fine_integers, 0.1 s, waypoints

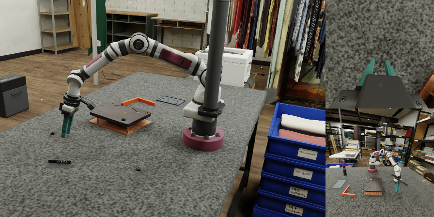R 522 243 25, 24 6 -97, 25 -97 0, 30. Camera -286 1144 587, 36 -86 -36, -92 -40 4
52222,24309,2543,-30604,-3963,-3807,2995

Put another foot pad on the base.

52562,24343,3240,-30604,-3960,-3807,2995
